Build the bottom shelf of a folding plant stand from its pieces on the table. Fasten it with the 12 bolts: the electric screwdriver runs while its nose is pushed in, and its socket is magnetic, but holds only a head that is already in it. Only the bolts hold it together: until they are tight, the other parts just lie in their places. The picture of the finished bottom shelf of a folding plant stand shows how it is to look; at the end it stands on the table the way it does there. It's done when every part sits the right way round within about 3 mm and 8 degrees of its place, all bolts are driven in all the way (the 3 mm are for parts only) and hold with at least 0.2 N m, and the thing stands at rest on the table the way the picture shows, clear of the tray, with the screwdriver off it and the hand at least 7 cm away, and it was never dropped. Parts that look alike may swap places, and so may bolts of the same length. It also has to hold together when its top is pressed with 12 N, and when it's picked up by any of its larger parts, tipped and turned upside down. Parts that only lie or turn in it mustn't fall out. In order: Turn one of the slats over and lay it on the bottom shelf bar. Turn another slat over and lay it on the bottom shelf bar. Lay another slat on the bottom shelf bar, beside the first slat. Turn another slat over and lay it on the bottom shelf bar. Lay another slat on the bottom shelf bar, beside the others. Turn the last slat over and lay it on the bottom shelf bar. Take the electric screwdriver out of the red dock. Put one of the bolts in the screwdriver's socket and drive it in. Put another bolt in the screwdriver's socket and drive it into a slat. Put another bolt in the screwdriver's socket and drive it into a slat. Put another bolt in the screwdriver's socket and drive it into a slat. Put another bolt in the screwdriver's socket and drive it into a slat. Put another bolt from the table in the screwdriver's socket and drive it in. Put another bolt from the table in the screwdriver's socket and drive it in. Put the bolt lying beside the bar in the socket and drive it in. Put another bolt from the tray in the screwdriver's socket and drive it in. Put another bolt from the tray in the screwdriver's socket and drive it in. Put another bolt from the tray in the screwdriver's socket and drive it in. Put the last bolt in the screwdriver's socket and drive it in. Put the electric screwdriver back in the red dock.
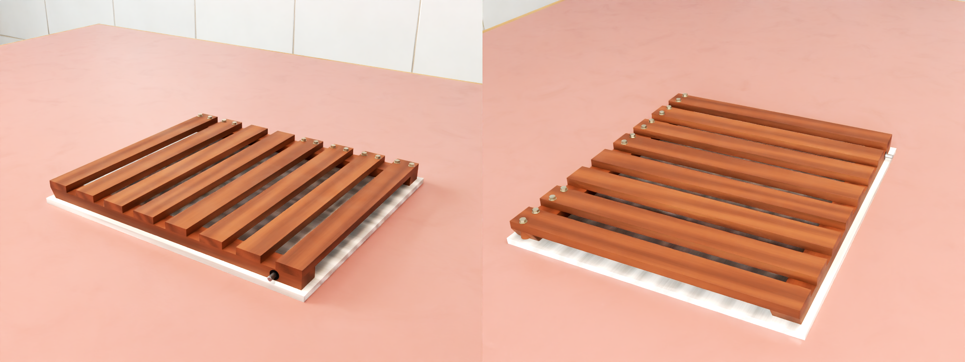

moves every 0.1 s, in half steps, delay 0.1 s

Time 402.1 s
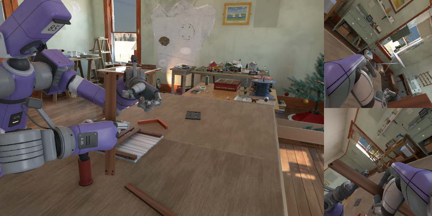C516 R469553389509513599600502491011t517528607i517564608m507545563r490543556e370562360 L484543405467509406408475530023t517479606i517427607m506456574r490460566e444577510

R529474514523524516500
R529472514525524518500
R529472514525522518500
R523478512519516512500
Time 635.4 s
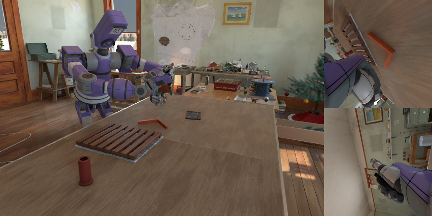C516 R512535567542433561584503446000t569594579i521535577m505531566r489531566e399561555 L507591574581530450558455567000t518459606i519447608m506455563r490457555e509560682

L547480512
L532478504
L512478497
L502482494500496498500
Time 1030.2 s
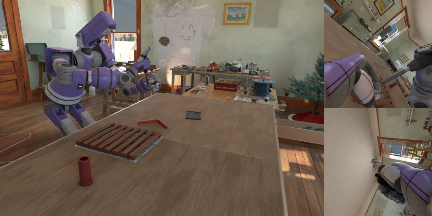C516 R473522595504445584597482484000t566595579i521534577m505529565r489529562e379547537 L477571593439507421421494561000t518461607i519448609m507455563r490457556e435598690

Lt500504500i500497500
Lt500505500i499493500m500501504r500501503
Lt500503500i499495500m500501506r500501505
Lr500501505
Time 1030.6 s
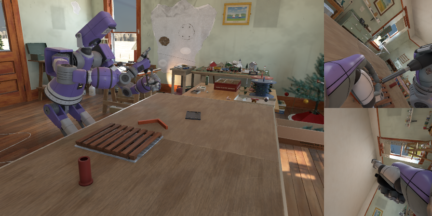C516 R473522595503446584597482484000t566595579i521534577m505529565r489529562e379546537 L477571593439507421421494561000t518465607i519444608m507455563r490457556e435598690

Lm500500506r500501506
R498492500 L502500502i500500499m500500502r500501505
R498482498 L504500504m500500502r500501504
R493472489e488478493 L507500511m500500502
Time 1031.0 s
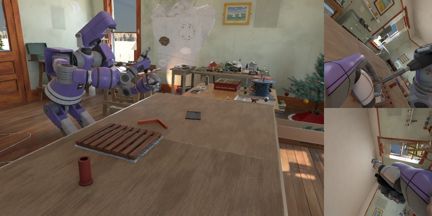C516 R473522595503446584597482484000t566595579i521534577m505529565r489529562e379546537 L477571593439507421421494561003t518466607i518440609m507456570r490459563e435598690

R486470475498504502500 L513498517t499499500
R475490460496508504500 L514496521m500500502r500500501
R462528447492512505500 L513488519m500500502
R457556438489514507500 L507476511
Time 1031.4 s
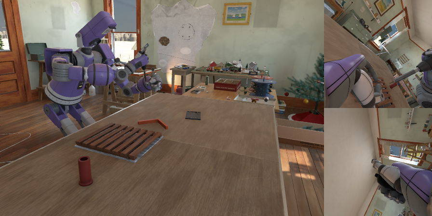C516 R470517590507447584597483482000t566595579i521534577m505529565r489529562e373543535 L480571596439507421421494560003t517466607i518440608m507456572r490460566e435598691

R453564436489514507500 L500464498
R453562438490514505500 L493454489
R452564440489516507500e433502487 L489448487
R454560440489514507500 L489448487
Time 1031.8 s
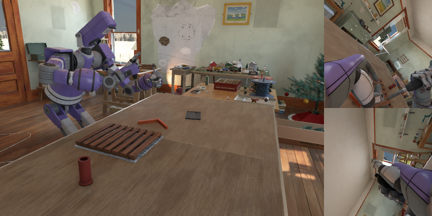C516 R461530576519454586595487472000t566595579i521534577m505529565r489529562e358545530 L480563597439507421421494561002t517465607i518440608m507456574r490460566e438595691

R457560438487514507500 L489448489
R461564439487514507500 L491456489
R459564437490516505500 L495462492
R460564441490514505500 L496472494
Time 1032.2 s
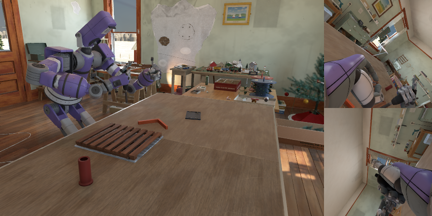C516 R452544563531462587592489462000t566595579i521534577m505530565r489529562e345546528 L478553594439507421421494561002t517465607i518440608m507456574r490460566e441591689

R467556453492510505500 L496482496
R478550468494508504500 L496490498
R487548483
R494542494498502502500
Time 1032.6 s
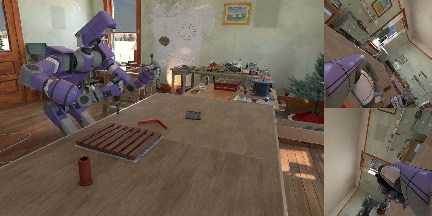C516 R446556553540467586589490455000t566595579i521534577m505530565r489529562e338548528 L477549593439507421421494560002t517465607i518440608m507456574r490459566e443589688

R498536498
R500524500
R500512500
hold
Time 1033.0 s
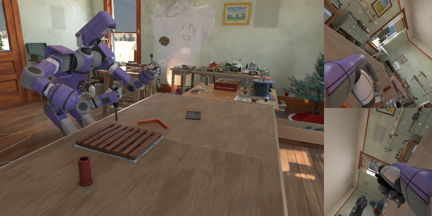C516 R444565552541469585588491454000t566595579i521534577m505530565r489529562e339551529 L477548593439507421421494561002t517465607i518440608m507456574r490460566e443589688

hold
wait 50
R502500500498502500500
R504502500498506500500
R504504502
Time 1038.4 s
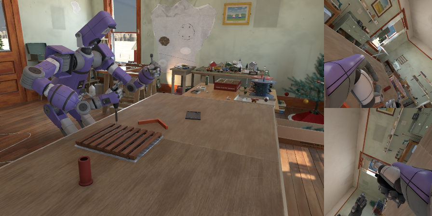C516 R445566551542469585588490453000t566595579i521534577m505530565r489529562e339551529 L477548593439507421421494561002t517465607i518440608m507456574r490460566e443589688

R502502502500500502500
R500502500500496502500
hold
R498502500498498500500
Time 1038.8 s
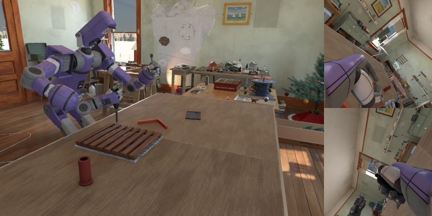C516 R445566552543469585588491453000t566595579i521534577m505530565r489529562e340551529 L477548593439507421421494561002t517465607i518440608m507456574r490460566e443589688

R498502500498498500500
hold
hold
hold
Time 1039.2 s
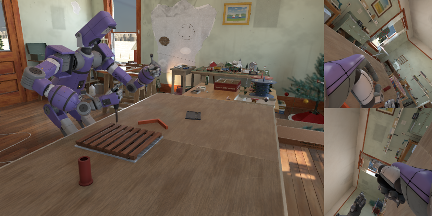C516 R445567552541469586588491454000t566595579i521534577m505530565r489529562e340551529 L477548593439507421421494561002t517465607i518440608m507456574r490460566e443589688

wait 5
R500500500e506494498
R500504500
R502508500
R500512500
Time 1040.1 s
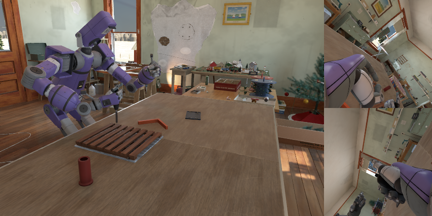C516 R445568551541469586588491454000t566595579i521534577m505530565r489529562e341551529 L477548593439507421421494561002t517465607i518440608m507456574r490460566e443589688

R500512502
R500514502
R500516500
R500516498
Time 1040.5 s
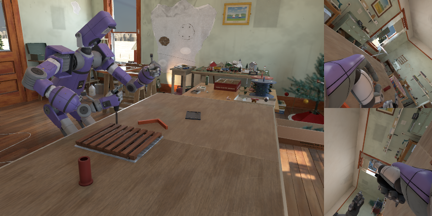C516 R445570552541469586588490454000t566595579i521534577m505530565r489529562e342552529 L477548593439507421421494561002t517465607i518440608m507456574r490460566e443589688

R500514498
R500512500
hold
hold
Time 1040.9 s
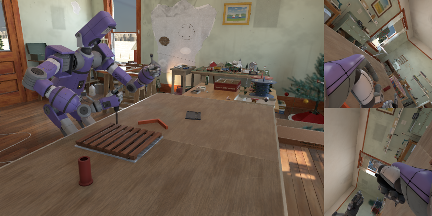C516 R445570552541470586588490454000t567595579i521535577m505530565r489529562e342552529 L477548593439507421421494561002t517465607i518440608m507456574r490460566e443589688

hold
hold
R500512498
hold
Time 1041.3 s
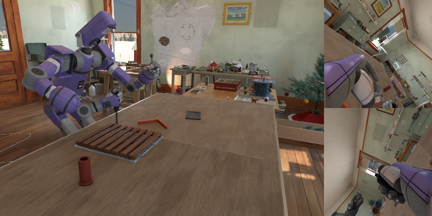C516 R445570552541470586588490454000t567595579i521535577m505530565r489529562e342552529 L477548593439507421421494561002t517465607i518440608m507456574r490460566e443589688

hold
hold
hold
hold
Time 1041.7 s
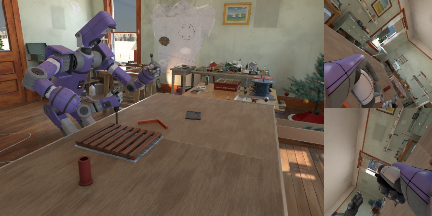C516 R445571552541470586588490454000t567595579i521535577m505530565r489529562e342552529 L477548593439507421421494561002t517465607i518440608m507456574r490459566e443589688

hold
hold
hold
hold
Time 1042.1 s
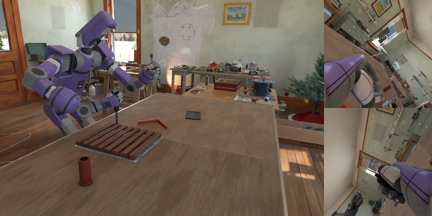C516 R445571552541470586588490454000t567595579i521535577m505530565r489529562e342552529 L477548593439507421421494561002t517465607i518440608m507456574r490460566e443589688

R500510498
R500512498
hold
hold
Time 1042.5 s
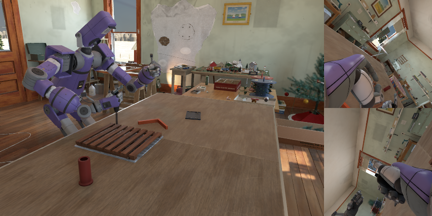C516 R445571552541470586588490454000t567595579i521535577m505530565r489529562e342552529 L477548593439507421421494561002t517465607i518440608m507456574r490460566e443589688

hold
hold
hold
hold
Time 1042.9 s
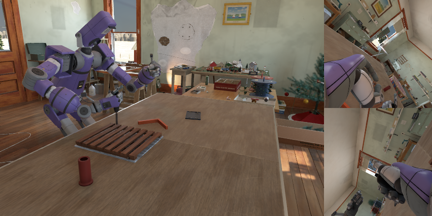C516 R445571552541470586588490454000t567595579i521535577m505530565r489529562e342552529 L477548593439507421421494561002t517465607i518440608m507456574r490460566e443589688

hold
R500510498
hold
R498510498
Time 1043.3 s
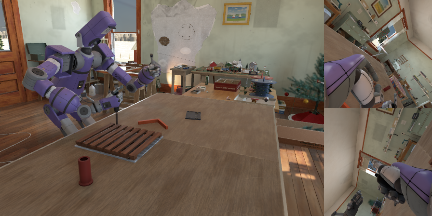C516 R445571552541470586588490454000t567595579i521535577m505530565r489529562e342552529 L477548593439507421421494561002t517465607i518440608m507456574r490460566e443589688

hold
hold
R500510498
hold
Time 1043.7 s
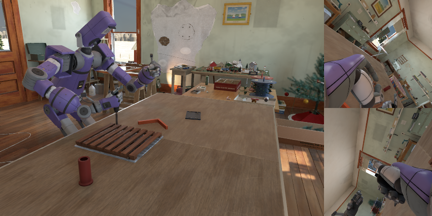C516 R445571552541470586588490454000t567595579i521535577m505530565r489529562e342552529 L477548593439507421421494561002t517465607i518440608m507456574r490460566e443589688

hold
hold
hold
hold
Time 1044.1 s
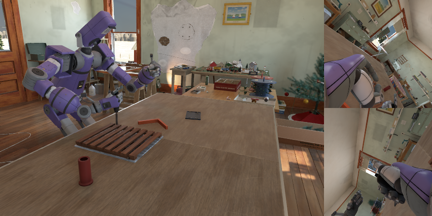C516 R445571552541470586588490454000t567595579i521535577m505530565r489529562e342552529 L477548593439507421421494561002t517465607i518440608m507456574r490459566e443589688

hold
R500510498m500502497
R500510498502500500500r500501498
Rm500501497
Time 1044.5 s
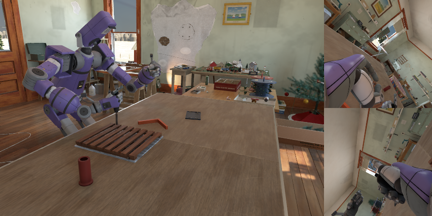C516 R445571552541470586588490454000t567595579i521535577m505530565r489529562e342552529 L477548593439507421421494561002t517465607i518440608m507456574r490459566e443589688

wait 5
R498506498502498500500
R498504498502496500500
R498500500502496500500
R498500500502496500500
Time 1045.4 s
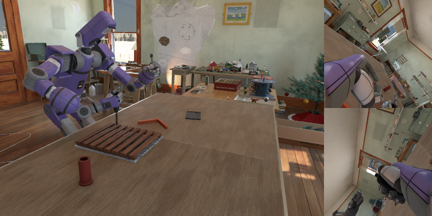C516 R445571552540470587589490456000t567595579i521535577m505529565r489529562e343552529 L477548593439507421421494561002t517465607i518440608m507456574r490460566e443589688

R498502500
hold
hold
hold
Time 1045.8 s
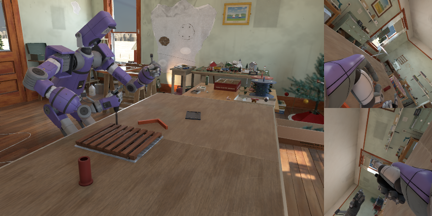C516 R444570552538469587590490457000t567595579i521534577m505529565r489529562e343552529 L477548593439507421421494561002t517465607i518440608m507456574r490459566e443589688

hold
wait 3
R500500500
R500494498
R500492498
